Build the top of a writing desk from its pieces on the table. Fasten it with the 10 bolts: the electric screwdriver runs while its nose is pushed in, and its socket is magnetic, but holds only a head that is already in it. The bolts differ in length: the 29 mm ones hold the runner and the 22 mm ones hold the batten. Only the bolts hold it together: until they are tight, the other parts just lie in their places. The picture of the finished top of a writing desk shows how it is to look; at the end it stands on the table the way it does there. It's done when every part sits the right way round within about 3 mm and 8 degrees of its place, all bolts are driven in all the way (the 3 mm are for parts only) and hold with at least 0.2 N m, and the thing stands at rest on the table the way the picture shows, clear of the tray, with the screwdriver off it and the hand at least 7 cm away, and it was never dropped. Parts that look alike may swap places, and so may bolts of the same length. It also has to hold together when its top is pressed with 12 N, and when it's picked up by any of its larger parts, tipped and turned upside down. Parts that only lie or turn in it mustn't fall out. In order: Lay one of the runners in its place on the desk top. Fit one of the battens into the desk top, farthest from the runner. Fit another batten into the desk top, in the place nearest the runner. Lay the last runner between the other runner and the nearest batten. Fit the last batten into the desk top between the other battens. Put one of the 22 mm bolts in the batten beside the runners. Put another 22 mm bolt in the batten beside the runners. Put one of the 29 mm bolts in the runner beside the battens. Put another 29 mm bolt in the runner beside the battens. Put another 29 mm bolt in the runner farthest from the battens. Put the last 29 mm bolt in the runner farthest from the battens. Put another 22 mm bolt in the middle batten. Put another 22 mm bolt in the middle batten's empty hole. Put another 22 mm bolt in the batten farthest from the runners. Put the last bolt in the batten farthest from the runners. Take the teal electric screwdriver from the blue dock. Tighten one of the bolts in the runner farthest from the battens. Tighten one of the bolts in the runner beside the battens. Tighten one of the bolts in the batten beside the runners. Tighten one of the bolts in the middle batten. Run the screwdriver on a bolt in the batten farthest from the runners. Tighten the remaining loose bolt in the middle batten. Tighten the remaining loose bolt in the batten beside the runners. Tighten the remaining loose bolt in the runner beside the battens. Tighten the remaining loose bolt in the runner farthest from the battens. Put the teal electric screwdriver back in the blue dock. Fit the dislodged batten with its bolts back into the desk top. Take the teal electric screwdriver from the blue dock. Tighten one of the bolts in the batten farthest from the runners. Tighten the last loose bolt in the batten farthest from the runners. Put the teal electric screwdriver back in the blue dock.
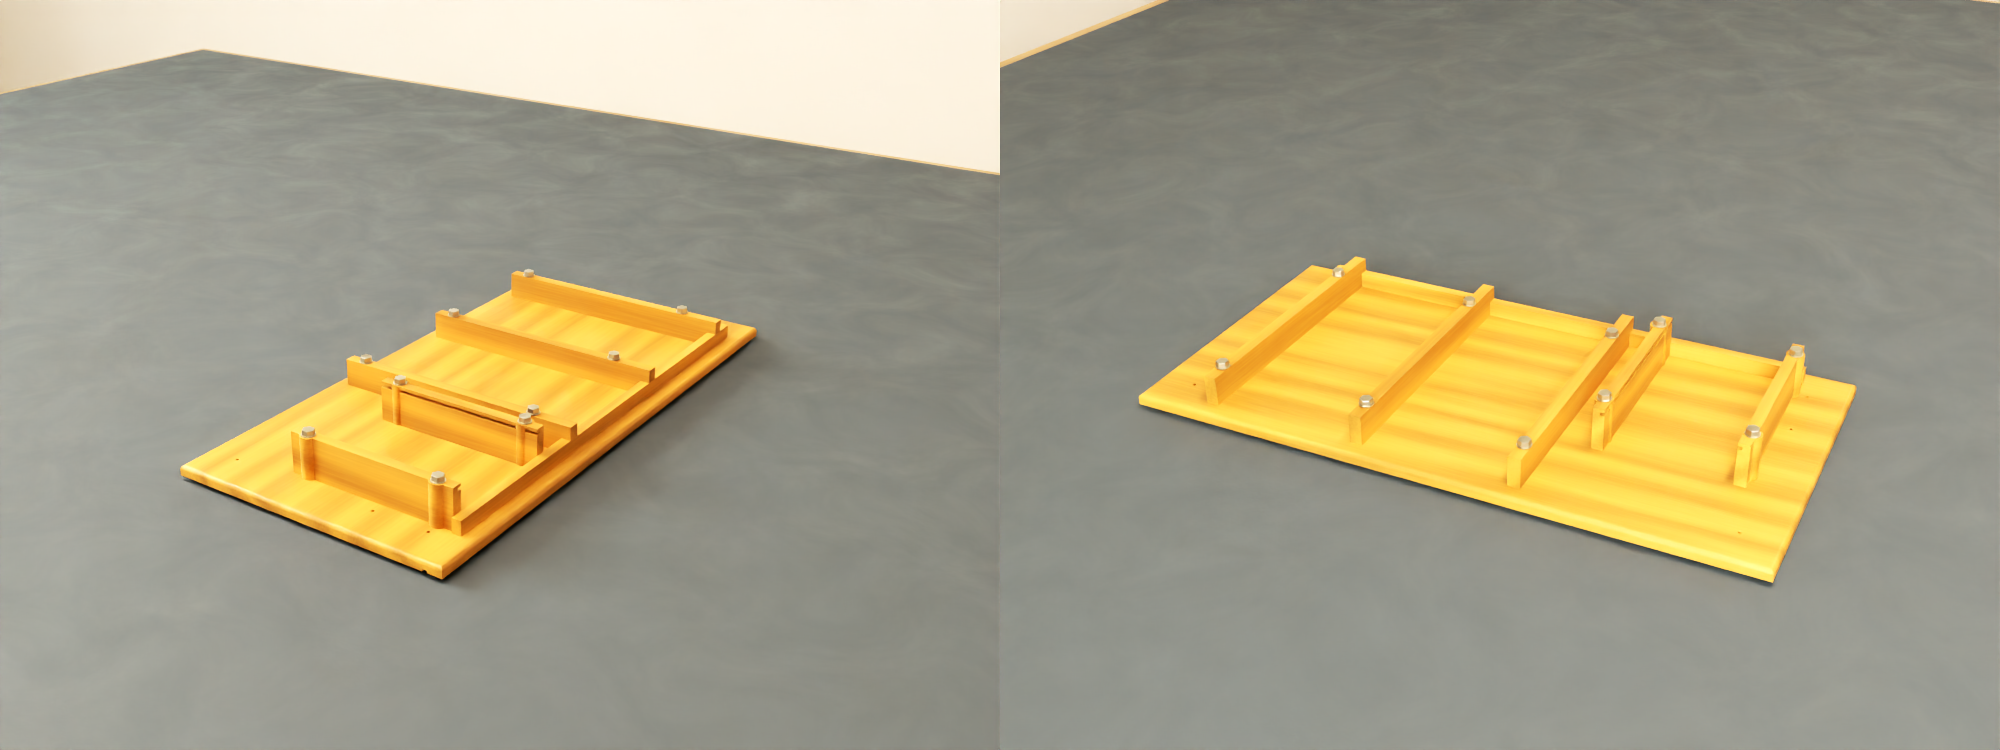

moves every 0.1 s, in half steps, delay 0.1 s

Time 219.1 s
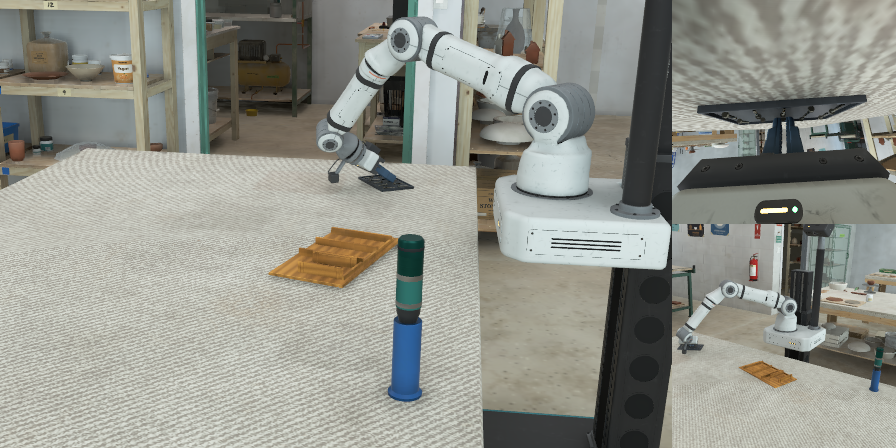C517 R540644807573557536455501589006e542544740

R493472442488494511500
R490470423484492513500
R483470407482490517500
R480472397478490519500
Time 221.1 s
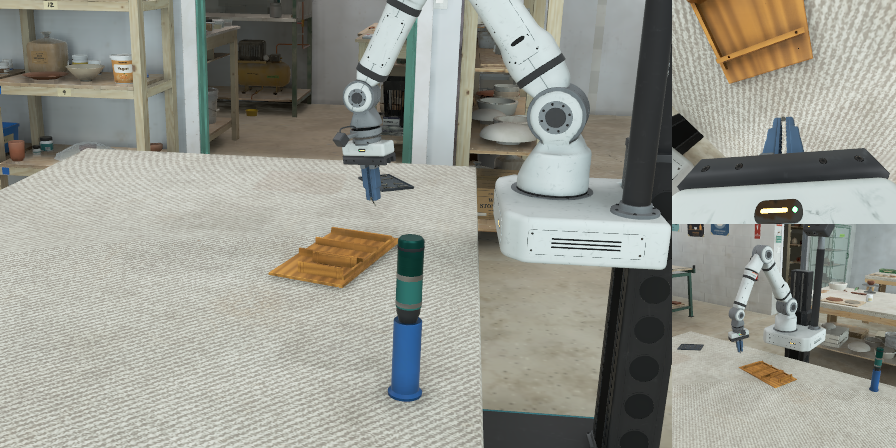C517 R521632701511599494417513555006e558490690

R477500385477488520500
R477502385477488520500
R475502386475488521500
R474502387475488521500
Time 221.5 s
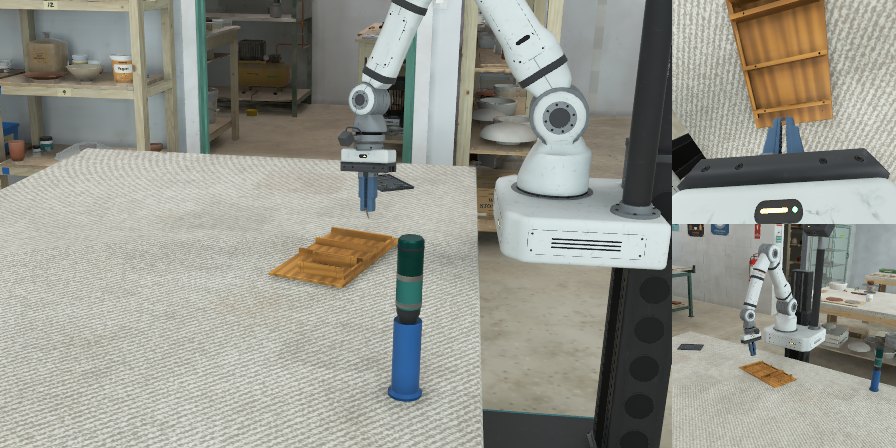C517 R516632676498598479411508546006e557489682

R476498387477488520500
R478496391477488520500
R483502404478488519500
R484512422484490516500
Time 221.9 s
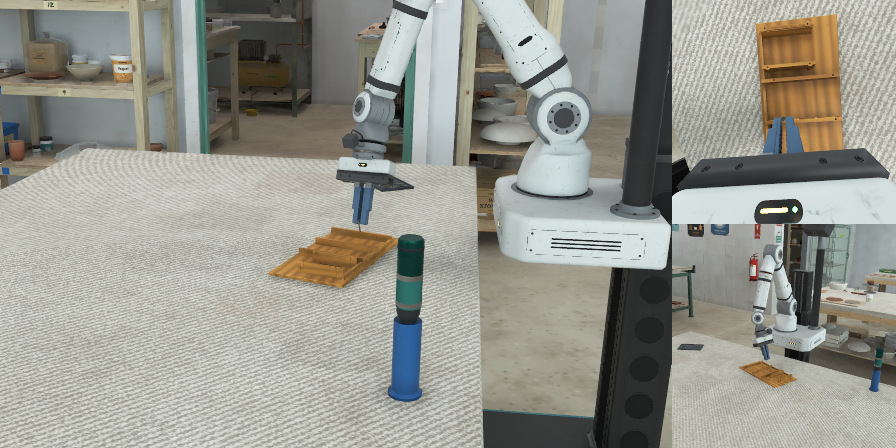C517 R512632656489593464408503538006e556490676

R486516442488494511500
R491514459490496508500
R495512478
R498510492
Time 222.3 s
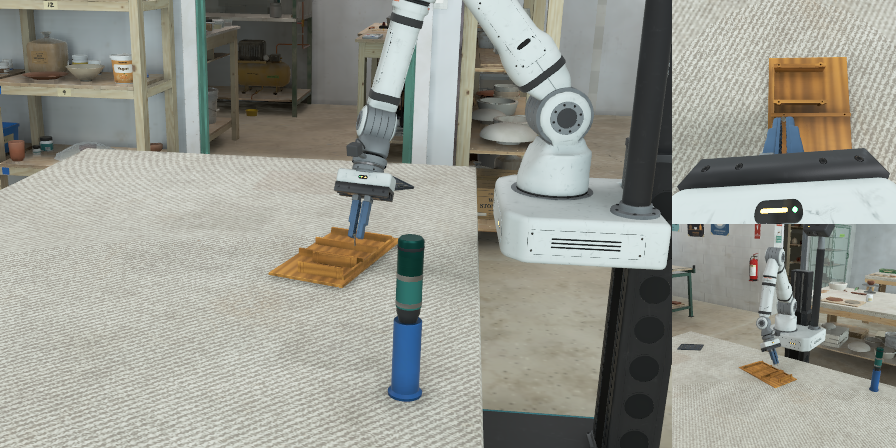C517 R510635642483588455406498533006e550494671

hold
R500500500
hold
hold
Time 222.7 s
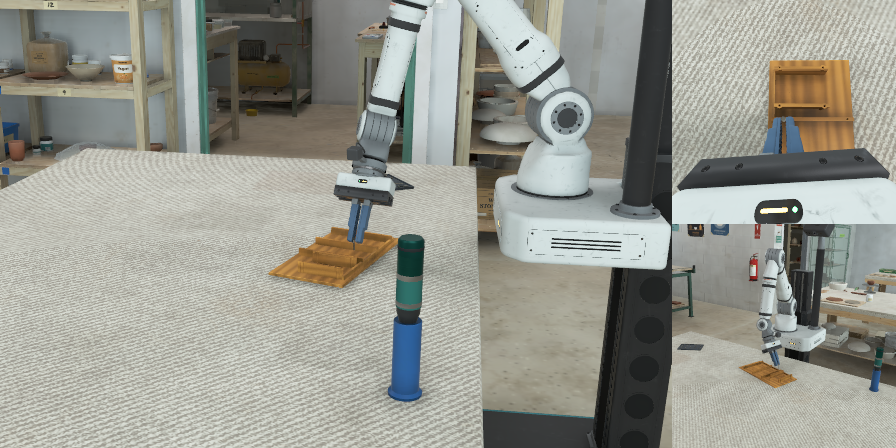C517 R510636641483587455406498533006e549495671

hold
R500500500
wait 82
R500502500499500503500
R499504498
R497508499502500503500
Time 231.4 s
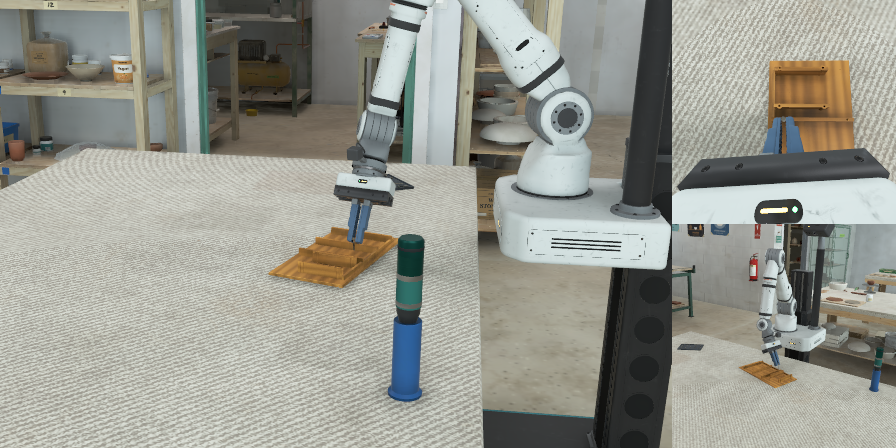C517 R510636641482587454406497533006e549495671

R496510497503500505500
R499510498
R500508500499500503500
R500506500
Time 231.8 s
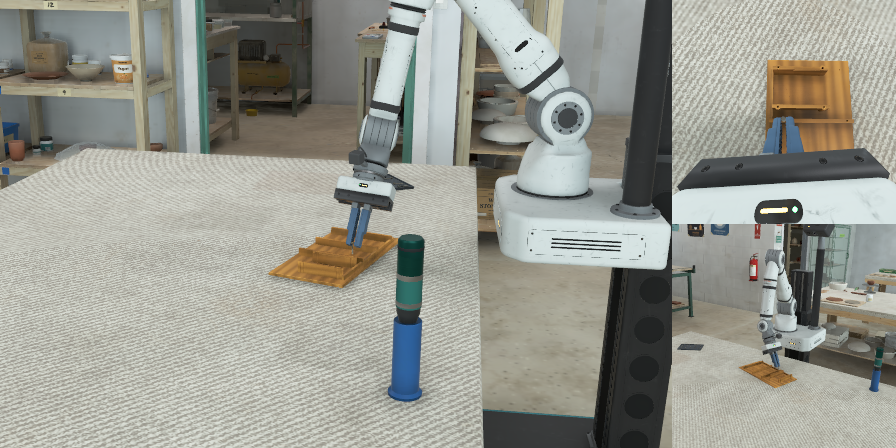C517 R509638641479587455406494533006e547496670

R500504500
R500504500
R500504500
R500506500
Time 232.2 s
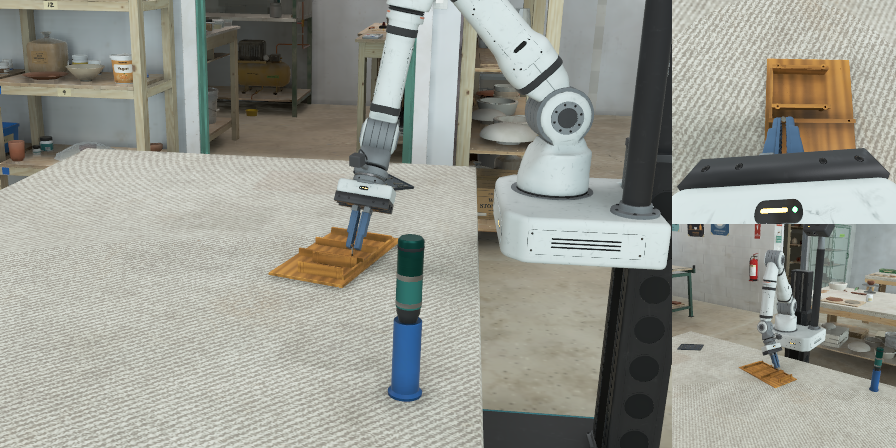C517 R509639641479587455406494533006e546497670

R500506500
R500508500
R500508500
R502508499
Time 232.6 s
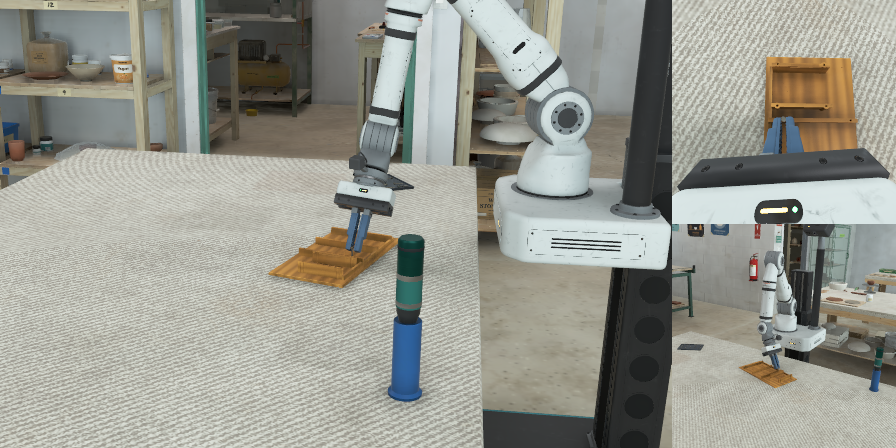C517 R509641641479587455406494533006e545499670

R502508499
R500508500
R500506500
R500504500
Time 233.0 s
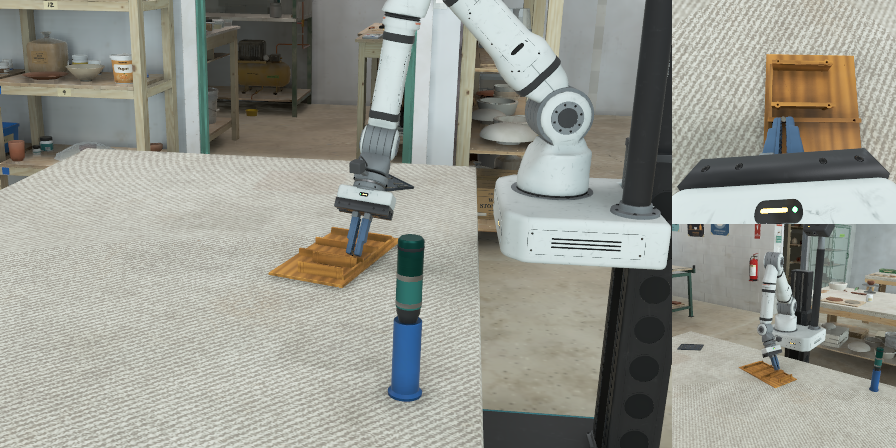C517 R509642641479587455406494533006e543500670

R499502498
R502502499
hold
R501502502
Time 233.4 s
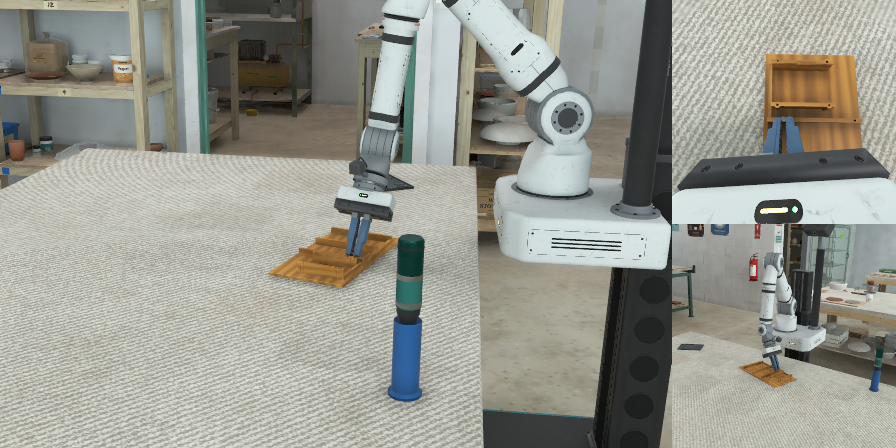C517 R509643641479587455406494533006e543500670

hold
R499502503
R498502501
hold
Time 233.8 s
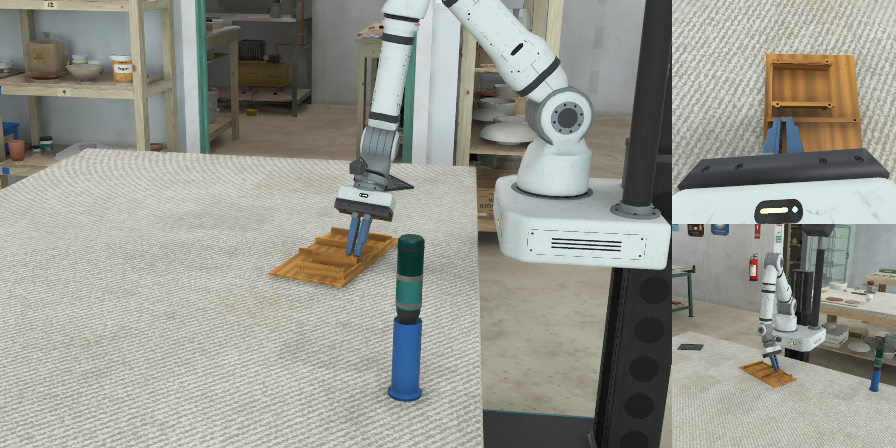C517 R509643641479587455406494533006e543500670

R499500498
hold
hold
hold
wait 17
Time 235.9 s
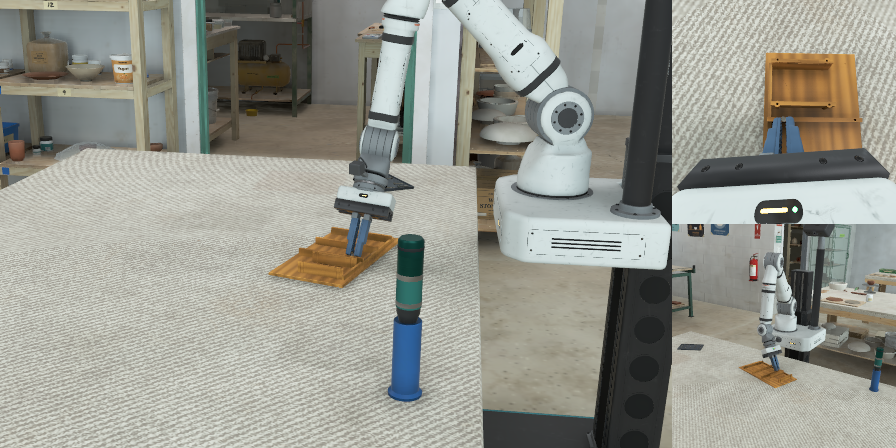C517 R509643641479587455406494533006e543500670

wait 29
R502500499500500500515
R502500499500500500505
hold
R500500500
